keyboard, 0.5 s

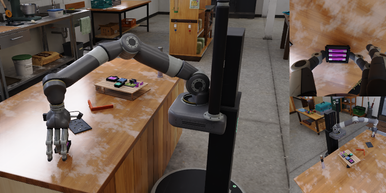R -376 700 1111, 0 100 0, 1 0 -100, 67, tips 0 -47 176, 30 95 176, 0 43 178, -30 94 176. Base. Camera 751, -1 39 92, 100 2 0

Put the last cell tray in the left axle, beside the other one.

> d17 r10 w107 e18 x15
